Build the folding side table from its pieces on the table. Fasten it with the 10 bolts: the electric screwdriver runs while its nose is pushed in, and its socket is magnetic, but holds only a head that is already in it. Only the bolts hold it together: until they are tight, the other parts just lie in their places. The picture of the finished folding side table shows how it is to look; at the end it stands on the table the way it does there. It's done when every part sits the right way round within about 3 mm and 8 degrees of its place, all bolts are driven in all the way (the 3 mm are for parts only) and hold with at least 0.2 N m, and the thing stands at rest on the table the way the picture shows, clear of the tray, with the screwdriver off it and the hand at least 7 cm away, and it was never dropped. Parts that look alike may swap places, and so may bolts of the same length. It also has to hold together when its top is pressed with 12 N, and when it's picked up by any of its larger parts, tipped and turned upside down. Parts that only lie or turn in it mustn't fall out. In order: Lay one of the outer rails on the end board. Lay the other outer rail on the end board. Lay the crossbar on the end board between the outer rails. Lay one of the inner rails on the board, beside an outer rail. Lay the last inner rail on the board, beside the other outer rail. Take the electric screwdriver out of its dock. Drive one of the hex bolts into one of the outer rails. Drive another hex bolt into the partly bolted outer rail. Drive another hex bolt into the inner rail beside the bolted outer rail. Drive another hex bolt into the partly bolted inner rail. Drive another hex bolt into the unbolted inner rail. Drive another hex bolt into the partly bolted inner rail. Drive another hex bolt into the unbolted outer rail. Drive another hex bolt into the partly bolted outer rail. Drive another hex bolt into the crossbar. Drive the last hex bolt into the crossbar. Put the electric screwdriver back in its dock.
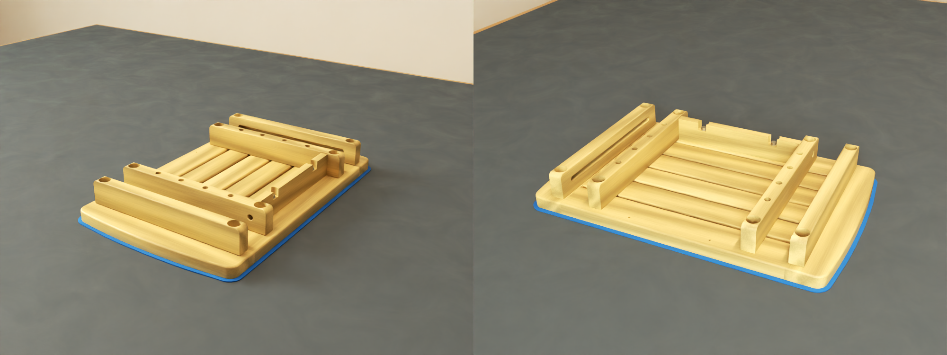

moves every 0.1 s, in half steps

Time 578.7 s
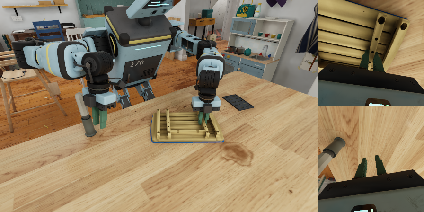C533 R447594364487598482584501446025e382541403 L548620400501600500600499502013e560559476

L500500500500500500512
hold
hold
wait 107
R500500500500500500505
R497494503501502499500 L500490500
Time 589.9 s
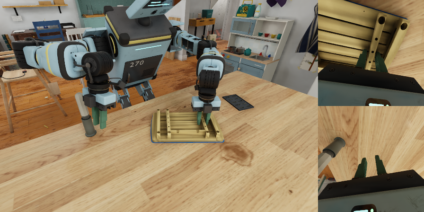C533 R447594364488598483584501445030e382541403 L548620400501600500600499502025e560559476

R490486507506502494500 L500478500
R481474515511504491500 L501462501500502500500
R471464522515506487506 L504450507500504500503
R465454528521508481500 L525456526500514500500
R461446532525510480506 L544472547500526500494
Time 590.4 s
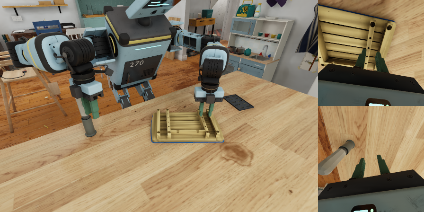C533 R439584370500600497580498441041e374542407 L552610404501600499600499494028e565554479

R460444534525512480500 L554488559501532501500
R457444534525510480506 L554498562501534501493
R456444532526510478500 L554502562503534500500
R456442532526512478506 L554502559503536500500
R458442532526512478500 L555504558500536500500
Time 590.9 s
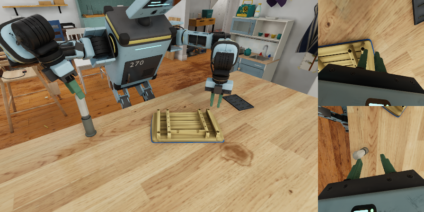C533 R427568379521596520573498432053e363544415 L567609421501600500592499461020e583553494

R460446534526510478505 L557506559500534500500
R463474531524508481500 L558506561501534501500
R468510525521508484500 L555506561501534501496
R481540515514506491500 L555506561501534501500
R493556507 L557506559501534501497
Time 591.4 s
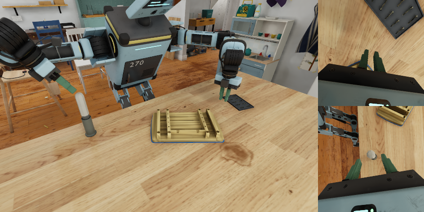C533 R420569385536587534568500427058e355549422 L583611438500600500575500433016e595554512

R500548503 L558504558501534499500e527494562
R500532500 L557504559501534499500
R499516499 L554502562501534501500
L553504561501534501497
L548512554500530500500
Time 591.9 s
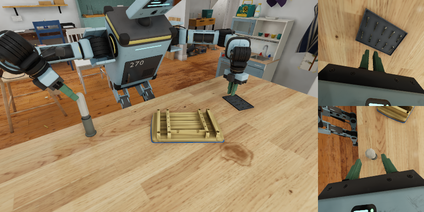C533 R420575385536587534568500427058e354551424 L598612454500600500549500413013e602554530

L541524544500526500500
L525530526500516500500
L507532510
L501526501
L500518500
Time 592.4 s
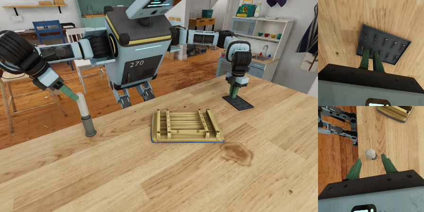C533 R419575385536587534568500427058e354551424 L602619459500600500540500409013e603557536

L499510499
hold
hold
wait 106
R501504501 L500502500
R503508503 L500504500500496500500
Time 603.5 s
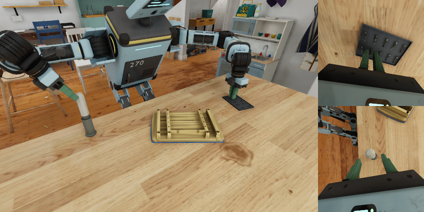C533 R420575385536587533568500427058e354551424 L602620459500600500541500409013e603558536

R506514506501500499500 L503508500501494499500
R510522510 L501510499
R513532512 L500512500
R517540517 L500514500
R517540517 L500512500
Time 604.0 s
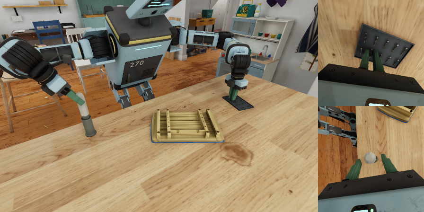C533 R423582388536587534568500427058e352553425 L602623459501600501543500410013e603559535

R515538514 L499510501
R512532511
R509520508 L500502500
R504510504
hold
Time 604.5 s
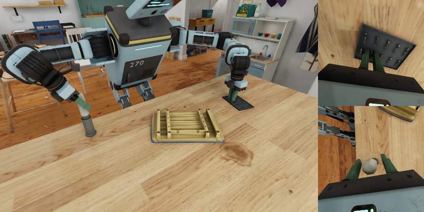C533 R426590391536587534568500427058e352554426 L602624459501600500543500410013e603559535

hold
R500500500500500500460
R500500500500500500460
R500500500500500500460
R501500499500500500460
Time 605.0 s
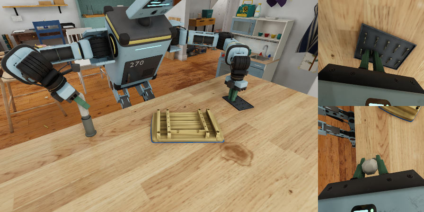C533 R426590391537587534568500427030e352554426 L602624459501600500543500410013e603559535

R501500499500500500470
hold
hold
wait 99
L500502500500500500487
R500492500
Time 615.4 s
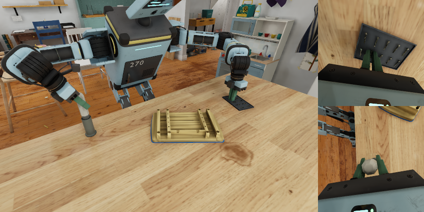C533 R426590391536587534568501427030e352554426 L602624459501600500543500410002e603559535

R500482500
R500466500
R500450500 L501500501
R500438497 L501490501
R500432497 L497478500499500501500
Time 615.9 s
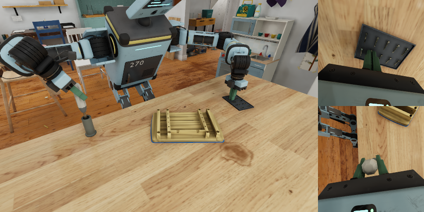C533 R426577391537587534568500427030e353552425 L602623459501600500543500410002e603559536

R500428500 L486462495496500507500
R503426503 L473456491495500514500e502482504
R524438509501504499500 L457466481489500523500
R549454516500510500500 L444482475485500530500
R571472524500514500500 L440490473484500534500
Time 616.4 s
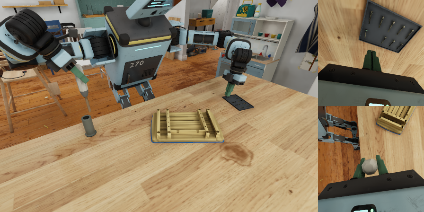C533 R433561393538587532564500423030e357548420 L591615455481598491543500410002e603557537

R586486529500516500500 L438492472484500534500
R590494533500518500500e526478478 L438492472484498534500
R591492532499518499500 L438492472484498534500
R591490532499518499500 L440492473482500533500
R590492530501518499500 L440492473482500533500
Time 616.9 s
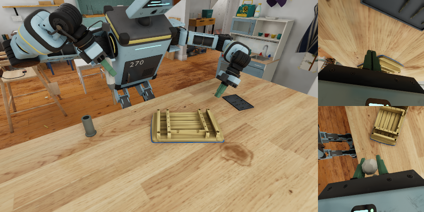C533 R458559402543587525551500414030e366543413 L574612447452584476544500410002e603563537

R590492530501518499500 L440488473484500534500
R590494530500518500500 L439486475484500534500
R590492530500518500500e560468472 L440486473482498533500
R590490530500518500500 L441486475482498533500e497530497
R591492532499518499500e569464477 L440486476484500534500
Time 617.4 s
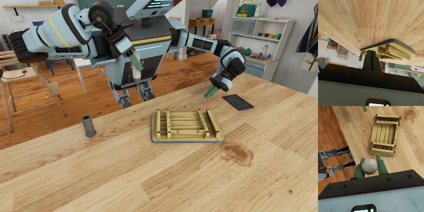C533 R483558411546587518535501406030e382535404 L557609440428560465544500410002e602571536

R591494532499518499500 L441486477484500534500
R591494529499518499500 L443486476482500533500
R591494529500518500500e582464489 L443488476482500533500
R591492529501518499500 L443486473484500534500
R588490529499518499500e584460502 L444486475484500534500
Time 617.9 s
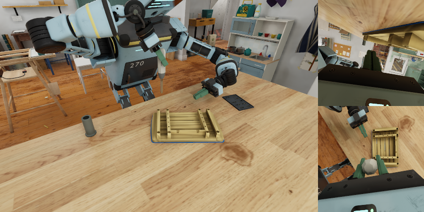C533 R508556420549587510519501402030e404526400 L541605432414528458544500410002e598584533

R590492527499518499500 L451486479485498530500
R591492526500518500500 L460490484488498524500
R591492526500518500500e595484510 L471494489491500519500
R586492526499518499500 L481496493495500511500
R571504524499514499500 L490496496497500506500
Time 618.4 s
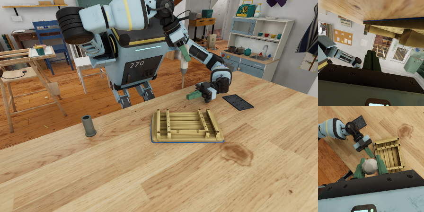C533 R532555428550587502503500400030e430518403 L533602429411508455545500411002e592594530

R553518517499510499500
R528526508500506500500
R508526500
R500520497
R499514499
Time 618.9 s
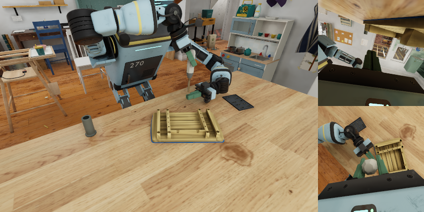C533 R537561429550587500499500400030e437520404 L533602429411508455545500411002e592595530

hold
hold
hold
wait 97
R500502500
R499506499
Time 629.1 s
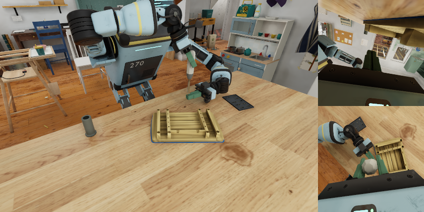C533 R538562429550587500499500400030e437520404 L533602429411508456545500411002e592595530

R499508499
R499508499
R499506501
R499504501
R499504501
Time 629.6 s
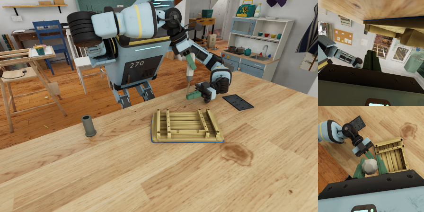C533 R537564429550587500499500400030e437521404 L533602429411508456545500411002e592595530

hold
R499502499
R499500499
hold
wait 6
R500502500
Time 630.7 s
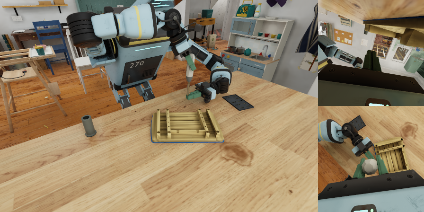C533 R537565429550587500499500400030e437522403 L533602429411508456545500411002e592595530

R501508501
R500512503
R500516503
R500514500
R500510500
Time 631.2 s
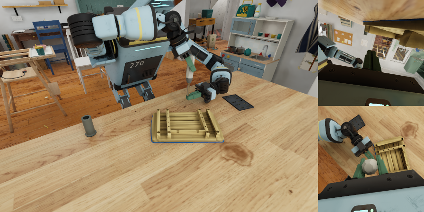C533 R537567429550587499499500400030e437523403 L533603429411509456545500410000e592595530

R499504501
R499496501
R500492500
Re499494501
hold
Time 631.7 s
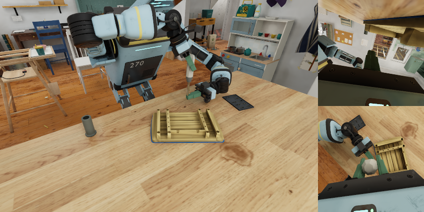C533 R537566429550587500499500400030e437522403 L533602429411508456545500410000e592594530

R499500501
hold
hold
hold
hold
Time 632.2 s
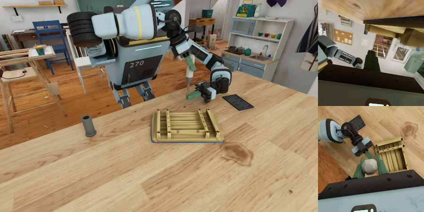C533 R537566429550587499499500400030e437522403 L533602429411508456545500410000e592594530

hold
hold
hold
hold
hold
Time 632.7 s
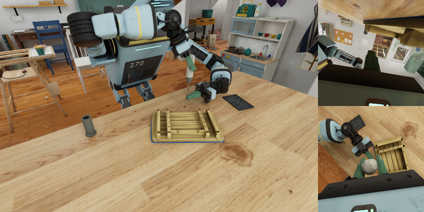C533 R537566429550587499499500400030e437522403 L533602429411508456545500411000e592594530

hold
hold
hold
hold
hold
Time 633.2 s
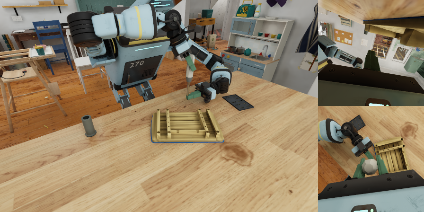C533 R537566429550587499499500400030e437522403 L533602429411508456545500410000e591594530

hold
hold
hold
hold
hold
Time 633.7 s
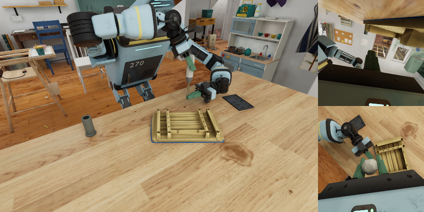C533 R537566429550587499499500400030e437522403 L533602429411508456545500410000e591594530

hold
hold
hold
hold
hold
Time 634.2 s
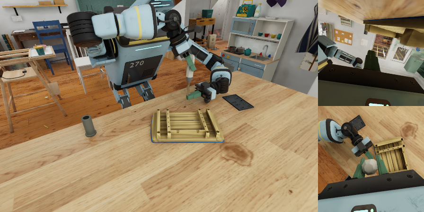C533 R537566429550587499499500400030e437522403 L533602429411508456545500410000e591594530

hold
hold
hold
hold
hold
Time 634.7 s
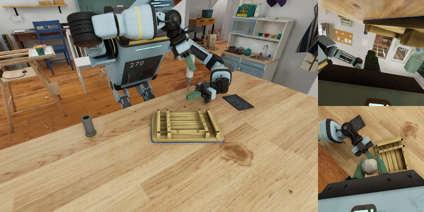C533 R537566429550587499499500400030e437522403 L533602429411508456545500411000e591595530

hold
hold
hold
hold
hold
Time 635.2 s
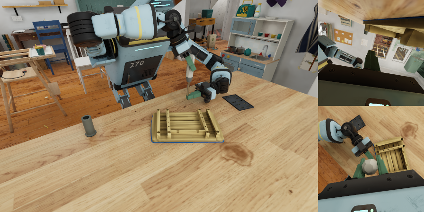C533 R537566429550587499499500400030e437522403 L533602429411508456545500411000e591594530

hold
hold
hold
hold
hold
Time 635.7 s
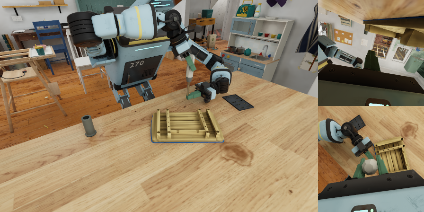C533 R537566429550587500499500400030e437522403 L533602429411508455545500411000e591594530

hold
hold
hold
hold
hold
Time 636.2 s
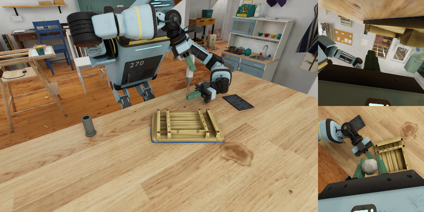C533 R537566429550587499499500400030e437522403 L533602429411508456545500410000e591594530

hold
hold
hold
L500500500500500500514
R500498500 L500500500500500500510
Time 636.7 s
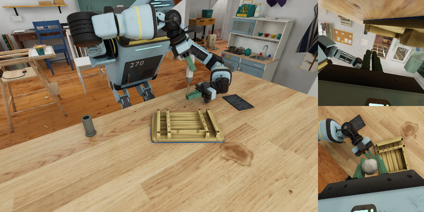C533 R537566429550587500499500400030e437522403 L533602429411508456545500411013e591594530

R500496500
R500496500
L504500504
L514498508
L530498515500500497500
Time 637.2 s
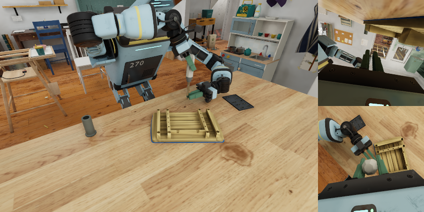C533 R537565429550587500499500400030e437522403 L535602430411508456545500410010e592594531

L546498521501500496500
L554500524505500489500
L554506521509502476500
R501498496 L551510516510504469500e526446505
R507500487 L550512514513504469500
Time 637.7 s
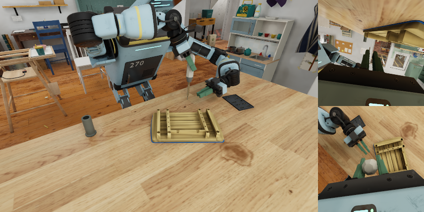C533 R538565428550587500499500400030e437522403 L549604436414528458543498410010e597585536

R513500474 L548512513515504467500
R522500460 L547512514513504466500
R528502444e514514500 L546510513512504467504
R535504434 L547510514512504467500
R540502425 L547510514513504466500
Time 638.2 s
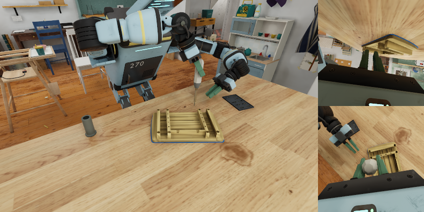C533 R545567414550587500499500400030e441526403 L563607440426559467539496408014e601575535

R543500422e534518505 L550508514513504466497
R543502422 L549510516513504469500
R542504424 L549508516513504469500
R540506423 L550508514513504466503
R540504423 L550508514513504466500
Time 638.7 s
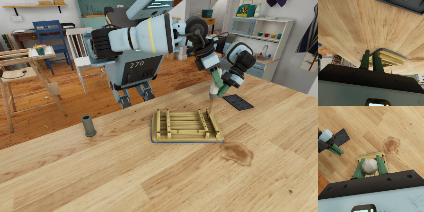C533 R557568392550587500499501400030e454533406 L576609444448582478534496406017e602566533

R538508428e560516530 L550508517512504467500
R532514440 L550506517512502467495
R522518460 L550506517513502469500
R509524481 L551506516513504469500
R503520494 L554504516513504466500
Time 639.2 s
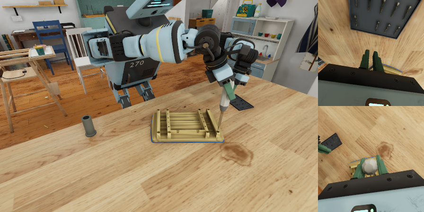C533 R563573381550587500499500400030e466538412 L591611448475596490530498405012e602559531

R500514500 L553506517513504466500
R500506500 L551510516512504467500
L547520514511504471500
L533528509508502480500e500494492
L514534505504500490500
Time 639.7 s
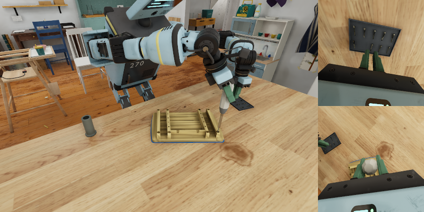C533 R563576381550587500499500400030e466539412 L602617452499600500527500404012e602556529

L501528501501500496500
L500518500
L500512500
L500506500
hold
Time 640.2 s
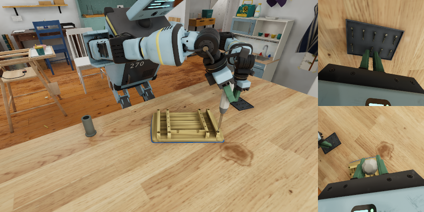C533 R563575381550587500499500400030e466540412 L603620452500600500527500404012e602558528

hold
hold
hold
hold
hold
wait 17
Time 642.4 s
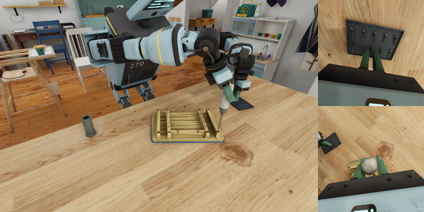C533 R563575381550587500499500400030e466540412 L603620452500600500527500404012e602558528

hold
hold
hold
hold
hold
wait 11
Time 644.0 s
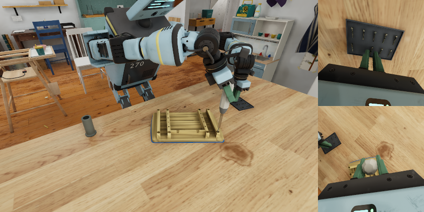C533 R563575381550587500499500400030e466540412 L603620452500600500527500404012e602558528

hold
hold
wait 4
R500500500
R500504500
R500506500
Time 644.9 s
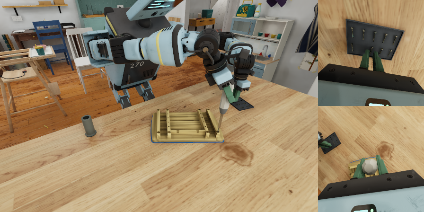C533 R564576381550587500499500400030e466540412 L603620452500600500527500404012e602558528

R500504500
R499504501e494494497
R499506501 Le499500499
R500506500
R500510500
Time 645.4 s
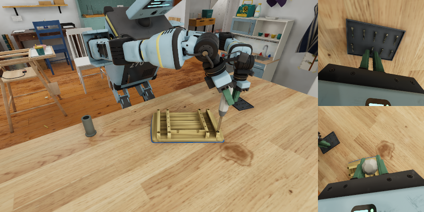C533 R564578381550587500499500400030e466541411 L602621452500600500527500404012e602558528

R501498499
R499502499
R499504501
hold
R500500500
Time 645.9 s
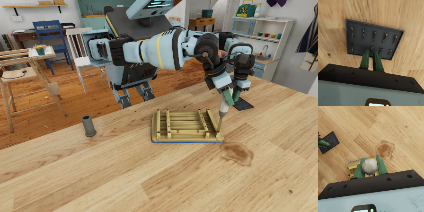C533 R564579381550587499499500400030e466541411 L603620452500600500527500404012e602558528

R500500500
R500500500
R499502499
R500504500
R499506501
